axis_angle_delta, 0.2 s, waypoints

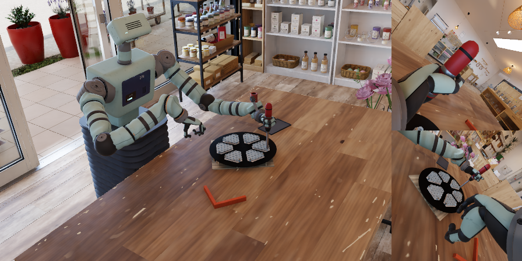R 502 -59 166, 0 0 -100, 64 77 0, 18, tips 14 18 91, 14 60 92, 5 36 62. L 719 143 184, 17 -98 4, -99 -17 -2, 0, tips 30 -55 85, 17 -30 60, 5 -29 59. Base. Camera 1446 -1197 1007, -56 68 -48, 79 60 -7

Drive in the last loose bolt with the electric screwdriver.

right position: 0.1 0.0 0.0; rotation: -0.49 0.87 -0.03 0.1; gripper: 1.8; thumb: 0.0 0.0 0.0; middle: 0.0 0.0 0.0
left position: 0.0 0.0 -0.7; rotation: -0.98 0.17 -0.03 0.6; thumb: -0.1 -0.4 -0.2; index: 0.2 -0.8 -1.4; middle: 0.0 -0.9 -1.2
